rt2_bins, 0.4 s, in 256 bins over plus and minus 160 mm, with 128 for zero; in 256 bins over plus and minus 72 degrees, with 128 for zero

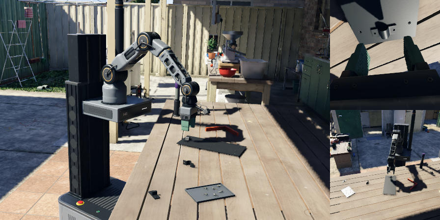R 570 -19 80, 0 -2 -100, 14 -99 2, 62. Base. Camera 1387 -1403 571, -55 80 -25, 82 58 3

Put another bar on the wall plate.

0 128 128 128 128 128 128 88 135 128 128
